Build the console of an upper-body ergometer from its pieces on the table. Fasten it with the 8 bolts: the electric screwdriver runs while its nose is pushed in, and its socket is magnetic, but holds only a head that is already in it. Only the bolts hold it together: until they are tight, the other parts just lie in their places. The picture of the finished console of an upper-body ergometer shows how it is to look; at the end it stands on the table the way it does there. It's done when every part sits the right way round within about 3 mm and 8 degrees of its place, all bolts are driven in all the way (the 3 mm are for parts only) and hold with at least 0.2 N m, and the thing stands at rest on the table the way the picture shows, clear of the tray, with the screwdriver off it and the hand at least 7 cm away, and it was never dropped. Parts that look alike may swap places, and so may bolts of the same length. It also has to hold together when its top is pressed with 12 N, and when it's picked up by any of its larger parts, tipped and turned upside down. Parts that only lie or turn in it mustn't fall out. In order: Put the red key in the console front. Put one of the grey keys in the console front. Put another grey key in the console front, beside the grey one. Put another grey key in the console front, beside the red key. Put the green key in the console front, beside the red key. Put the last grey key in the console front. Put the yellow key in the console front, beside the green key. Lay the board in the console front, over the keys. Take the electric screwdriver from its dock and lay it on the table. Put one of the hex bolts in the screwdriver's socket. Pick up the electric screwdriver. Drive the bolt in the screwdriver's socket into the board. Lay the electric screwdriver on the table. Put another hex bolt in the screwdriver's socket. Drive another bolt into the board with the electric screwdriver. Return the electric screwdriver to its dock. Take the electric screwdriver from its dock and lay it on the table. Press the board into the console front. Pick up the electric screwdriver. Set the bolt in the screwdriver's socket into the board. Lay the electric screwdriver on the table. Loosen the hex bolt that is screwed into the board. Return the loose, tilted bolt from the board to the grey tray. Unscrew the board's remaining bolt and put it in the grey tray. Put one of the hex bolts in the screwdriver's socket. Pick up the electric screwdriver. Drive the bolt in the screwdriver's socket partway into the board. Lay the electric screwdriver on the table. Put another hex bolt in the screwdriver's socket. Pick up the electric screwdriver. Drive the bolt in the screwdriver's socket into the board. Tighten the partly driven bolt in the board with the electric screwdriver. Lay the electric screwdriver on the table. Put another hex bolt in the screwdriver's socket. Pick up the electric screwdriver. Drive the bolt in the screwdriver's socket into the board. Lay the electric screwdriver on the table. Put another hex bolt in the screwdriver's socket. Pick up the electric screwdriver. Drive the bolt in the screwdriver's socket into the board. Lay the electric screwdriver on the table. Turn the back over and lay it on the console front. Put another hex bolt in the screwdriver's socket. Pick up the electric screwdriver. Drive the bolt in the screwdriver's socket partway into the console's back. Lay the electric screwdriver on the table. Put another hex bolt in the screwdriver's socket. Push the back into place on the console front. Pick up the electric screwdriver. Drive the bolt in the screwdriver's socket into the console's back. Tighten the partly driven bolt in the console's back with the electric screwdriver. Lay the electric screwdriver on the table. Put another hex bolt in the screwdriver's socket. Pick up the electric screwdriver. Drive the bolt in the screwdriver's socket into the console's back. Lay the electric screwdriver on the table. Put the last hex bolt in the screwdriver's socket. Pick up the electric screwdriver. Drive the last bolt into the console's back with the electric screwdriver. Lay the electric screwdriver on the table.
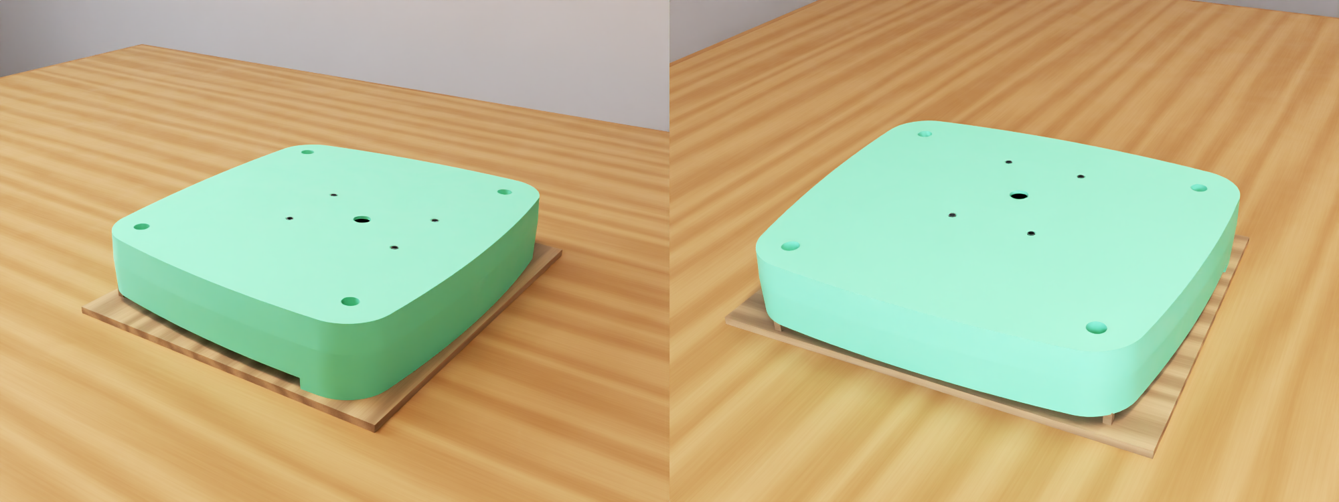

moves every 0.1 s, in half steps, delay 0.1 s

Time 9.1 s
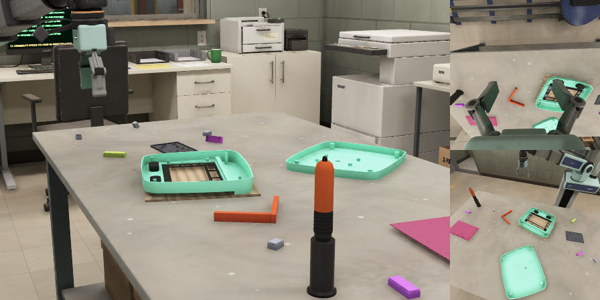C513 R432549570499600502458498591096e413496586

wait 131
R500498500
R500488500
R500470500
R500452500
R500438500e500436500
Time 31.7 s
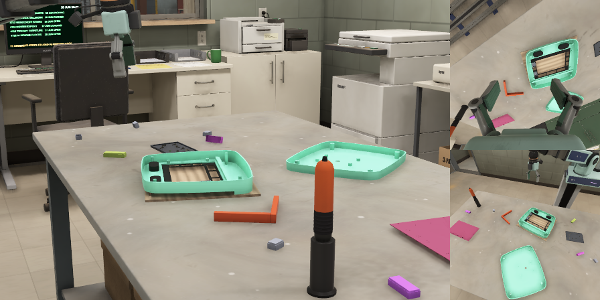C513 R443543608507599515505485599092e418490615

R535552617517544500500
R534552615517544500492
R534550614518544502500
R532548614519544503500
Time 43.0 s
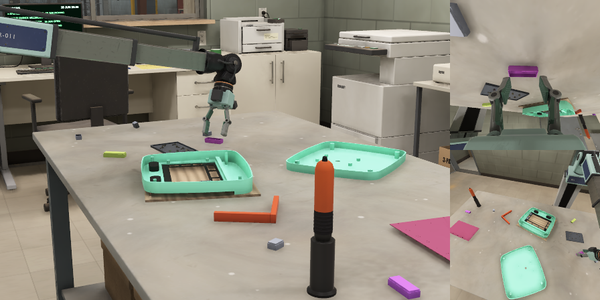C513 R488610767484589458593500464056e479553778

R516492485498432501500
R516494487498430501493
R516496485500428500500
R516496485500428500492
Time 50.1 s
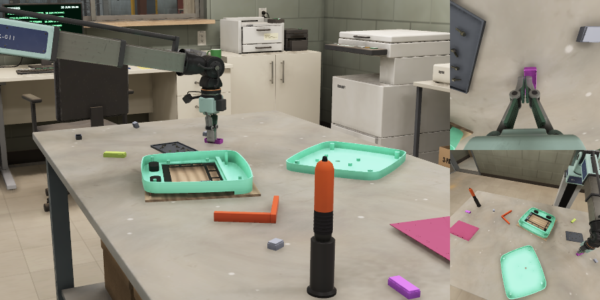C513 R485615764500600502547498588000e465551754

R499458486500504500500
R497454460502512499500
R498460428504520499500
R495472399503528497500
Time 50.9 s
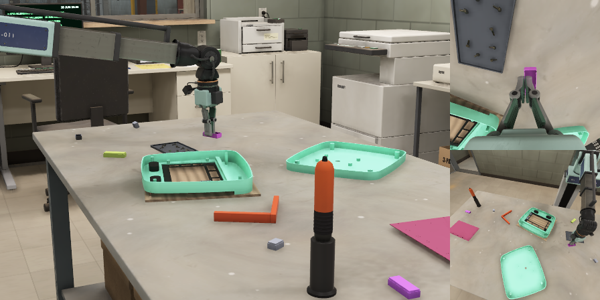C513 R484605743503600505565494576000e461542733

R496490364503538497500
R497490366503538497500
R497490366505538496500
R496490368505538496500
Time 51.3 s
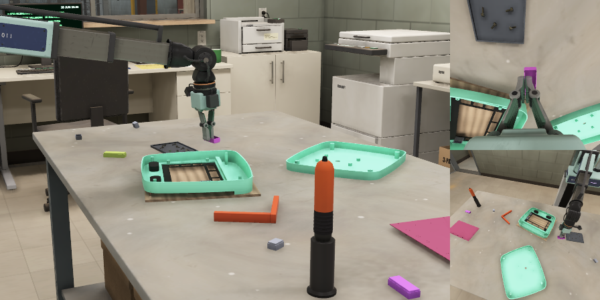C513 R484604720506600507580491559000e458541711

R495490367505538496500
R494488365502538495500
R496488364502538495500
R494488365503536497500
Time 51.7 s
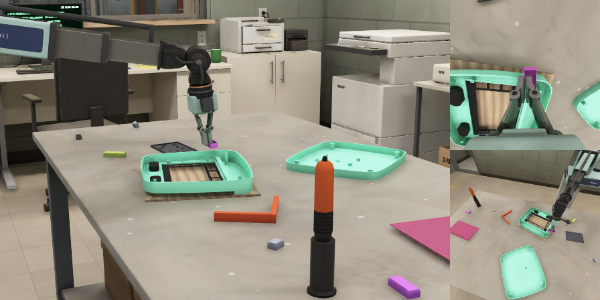C513 R483602694511599508592487536000e455539691

R495496382503532497500
R495508410503526497500
R497522443501518497500
R500532472
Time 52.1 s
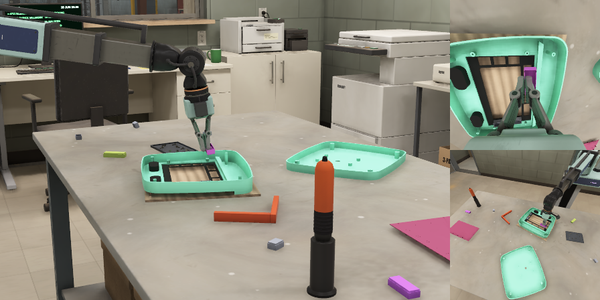C513 R483601675514599509597485518000e452539673

R502532489
hold
hold
hold
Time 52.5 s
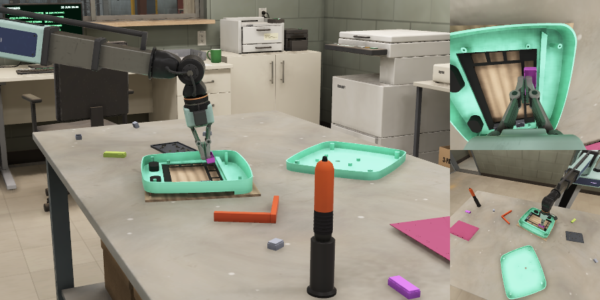C513 R483606673515599508598484515000e452543670

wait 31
R501500504
R504502509
R504506511
R503516507
R501522504
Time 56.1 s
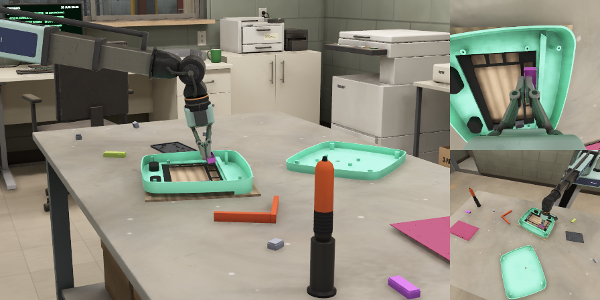C513 R484606674515599508598484515000e452543671

R501522502
R501518502
R500514500
R500510500
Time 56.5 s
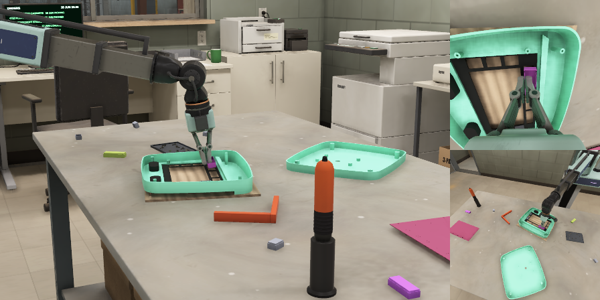C513 R484610675514599508598484515000e453546671

R498508501
hold
hold
hold
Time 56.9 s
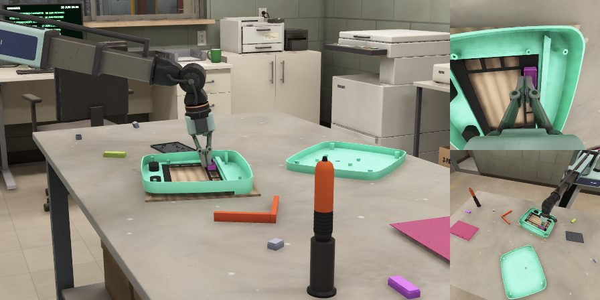C513 R484611675515599508598484515000e452548671

R499500498
R497500497
R496500495
R497500497499500503500
R499500496495500508500
R499500498492502514500
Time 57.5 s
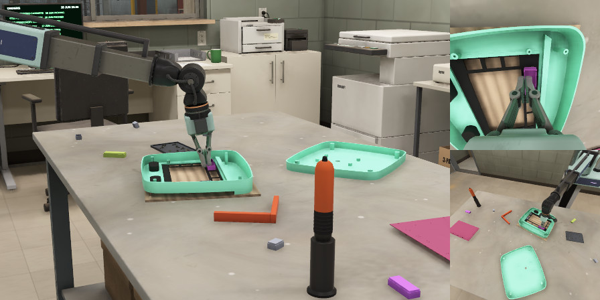C513 R483611675515599508597484516000e452548671

R502502499489502517500
R502504499491500516500
R502504499493500516500
R502504499494500513500
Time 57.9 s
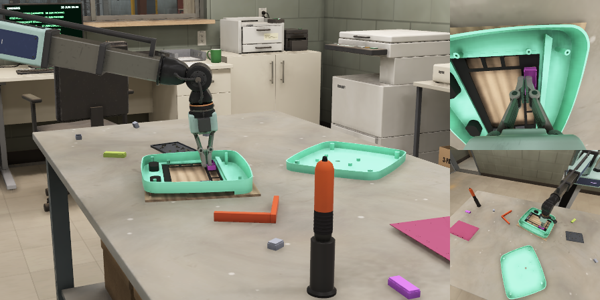C513 R484612674507600503599493516000e457547673

R502502499
hold
hold
hold
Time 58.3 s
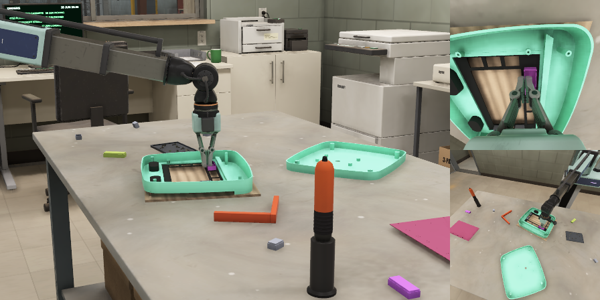C513 R484612674501600501599499516000e461548674

hold
hold
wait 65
R500502500500500500514
R500502500500500500504
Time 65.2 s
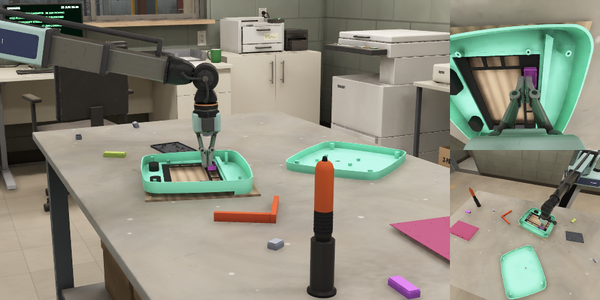C513 R484612674501600501599499516000e461548674

hold
R500490500
R499472503
R498452507
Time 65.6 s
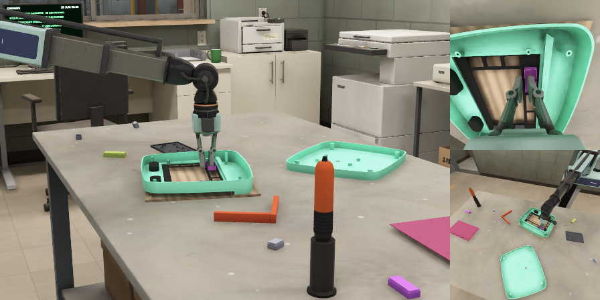C513 R484612674501600501599499516010e461547674

R500438517503498501503
R501450547509490507500
R503472585518482512505
R502496615523476515500
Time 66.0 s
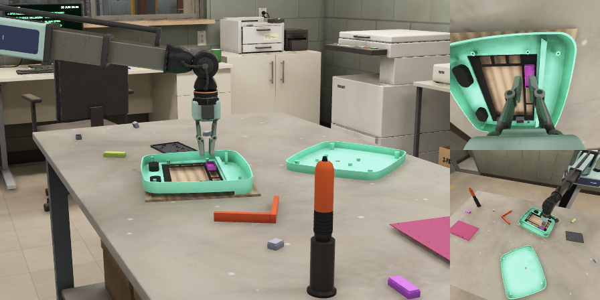C513 R484603677500600503598499518013e461540676

R503506630525474516504
R500508633526474518500
R500510633527474520504
R500510631529474519500
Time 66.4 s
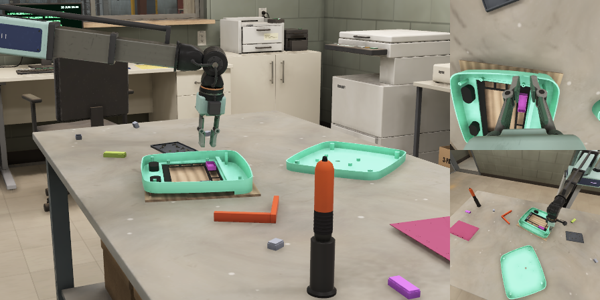C513 R483602698489598516594505532019e467540688

R497510630528474517503
R497510630528474517500
R500508631526474518504
R504508632526474518500
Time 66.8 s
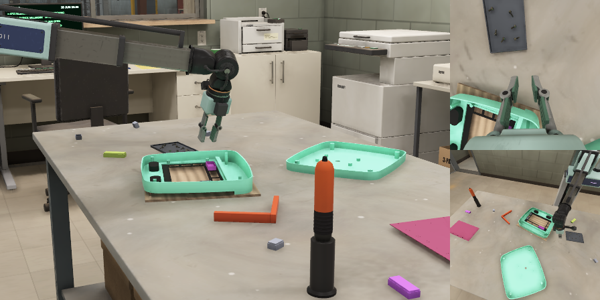C513 R483603718477594527588508546026e475545702

R506506631526474518503
R504504632529474519500
R504504632529474519504
R502504632529474519500
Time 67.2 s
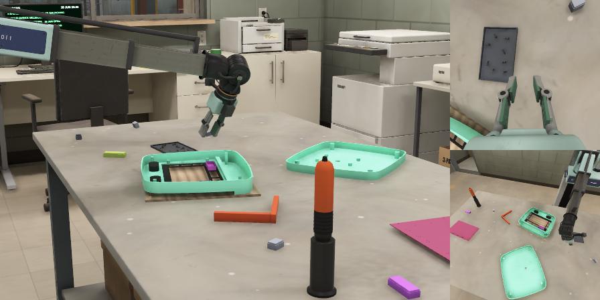C513 R483604744461584537577509563032e484550717

R504506632526474518504
R503508630526472518500
R504508632526474518503
R503506628526474518500
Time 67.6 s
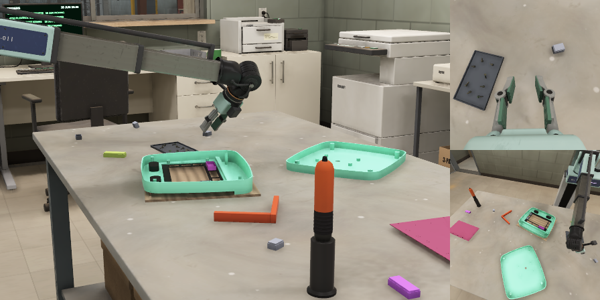C513 R483604763448574542567506574039e493557736

R501504624525476516500
R500502603522480513500
R500502577517484511500
R501502547
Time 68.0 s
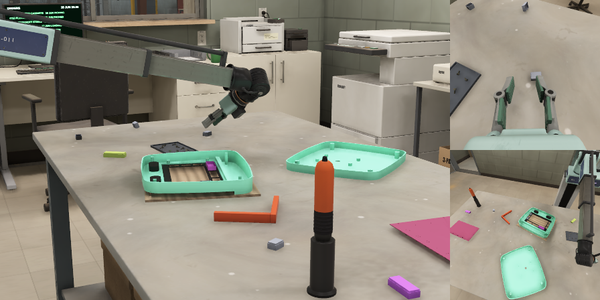C513 R483605787433561543553499585042e502564755

R502502521504496505504
R500500506
hold
hold
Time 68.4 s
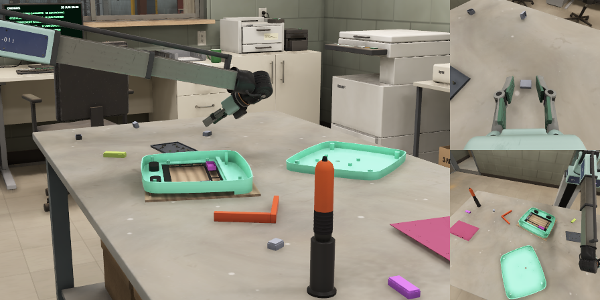C513 R483605793429557542549497587044e504566761

R500500500500500500497
hold
hold
R500500500500500500507
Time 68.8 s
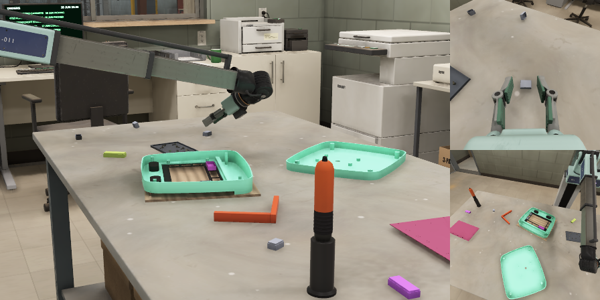C513 R483605793429556542549497587046e504566761

hold
hold
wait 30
R498504501
R494514502500504500500
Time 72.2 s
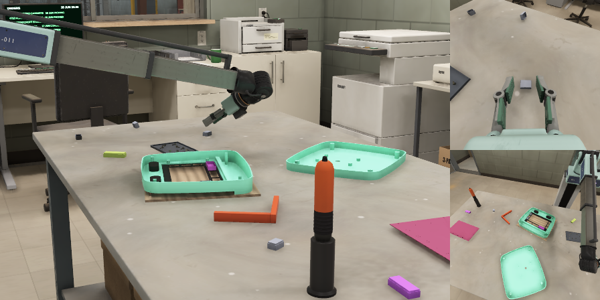C513 R483605793429556542549497587043e504566761

R491526504500506500500
R490532506502508499500
R491534506
R495530504
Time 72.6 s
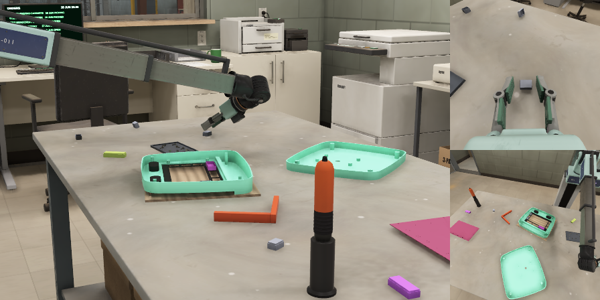C513 R482609794431556545552497585043e502569760

R496526501500502500460
R498516501499502498460
R500506500499500498460
R500500500500500500464
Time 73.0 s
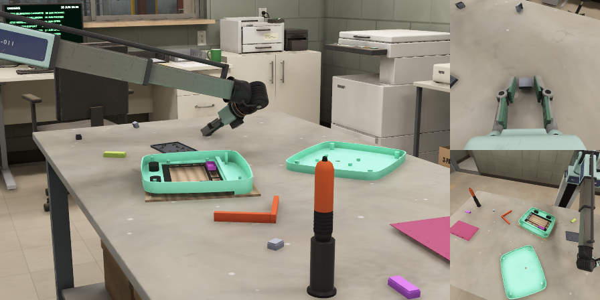C513 R481613794431557546554496584026e501574760

hold
hold
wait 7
R500500500499500498500
R499496503490500485500
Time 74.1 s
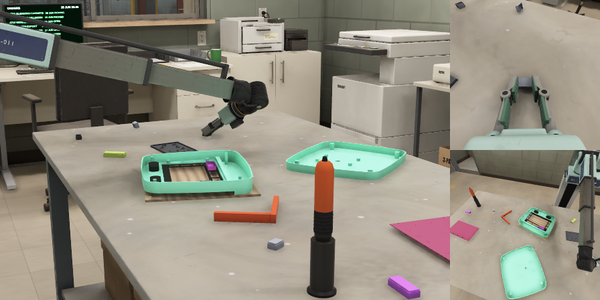C513 R481613794431556546553496584026e501574760

R499492503479500468500
R497490503468500452500
R493490503466500447500
R493490503465500443500
